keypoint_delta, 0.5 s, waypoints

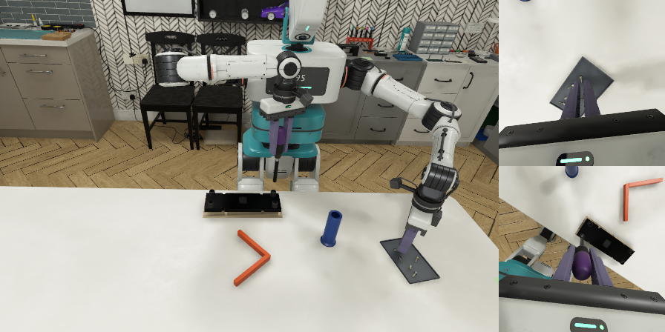R 109 489 781, 0 100 0, -89 0 -45, 31. L 481 684 570, 1 100 0, 55 0 84, 9. Base. Camera 718, 2 58 81, 100 -4 0

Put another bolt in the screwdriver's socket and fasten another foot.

R500499500491500496509500505 L500520501502500503497500495 B500500500
